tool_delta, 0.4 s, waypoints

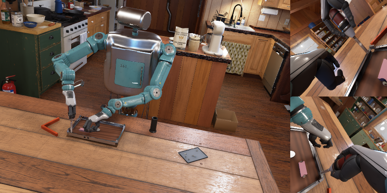R -325 758 1218, -4 100 1, 34 2 -94, 25, tips 16 25 124, 24 66 125, 6 65 124. L -216 837 1172, -27 91 -32, 59 42 69, 2, tips 18 -34 106, 18 -60 108, 6 -43 74. Base. Camera 911, 5 44 90, 99 -12 0

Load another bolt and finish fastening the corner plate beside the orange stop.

R499499508500500500485t503533487i498486496m500487494 L500500500t500500500i500500500m500500500 B500500500
